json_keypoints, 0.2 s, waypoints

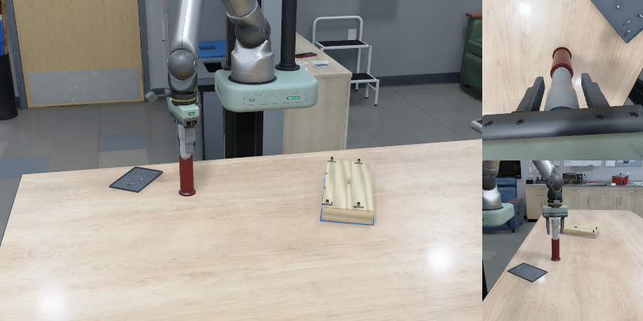R 463 -275 145, 0 0 -100, -97 -25 0, 54. Base. Camera 2040 -420 771, -90 17 -39, 19 98 0
{"arm": {"points": [463.2, -274.4, 265.1, 498.6, -265.7, 145.0, 427.3, -283.8, 145.2]}, "base": [0.0, 0.0, 0.000]}

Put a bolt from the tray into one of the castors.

{"arm": {"points": [463.3, -274.1, 271.1, 485.2, -269.2, 151.1, 440.8, -280.4, 151.2]}, "base": [0.0, 0.2, 0.000]}
